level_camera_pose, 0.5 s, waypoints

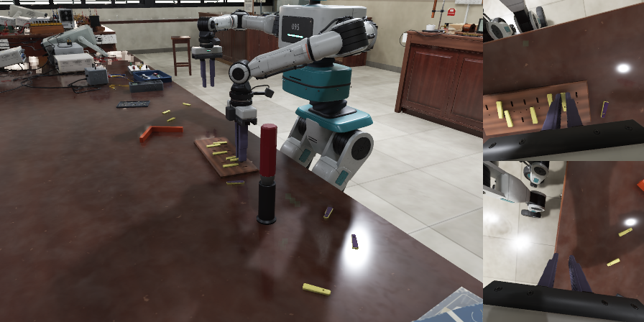R -153 371 1712, 0 100 0, -90 0 -44, 27. L -2 456 1069, 0 100 0, 36 0 -93, 12. Base. Camera 489, 0 40 91, 100 0 0
R462593678500600500410500456027 L500614517500600500536500407012 B500500500

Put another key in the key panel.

L500616517500600500537500407023
